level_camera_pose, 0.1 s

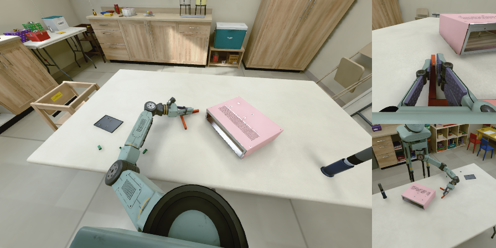R 24 542 594, 93 26 27, 28 0 -96, 11. Base. Camera 576, 0 75 66, 100 0 0
R506635399593526527528500404011 B500500500

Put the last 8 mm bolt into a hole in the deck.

R506636399593526527528500404011
